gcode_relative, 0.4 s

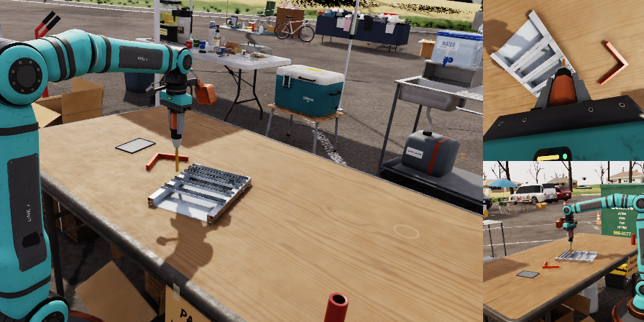R 631 144 211, 1 -1 -100, 4 100 -1, 34. Base. Camera -182 -840 659, 70 59 -40, 67 -74 8

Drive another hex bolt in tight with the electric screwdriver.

G91 G1 X-3.3 Y-1.3 Z-0.5 A0.0 B0.0 C0.0 S23.6
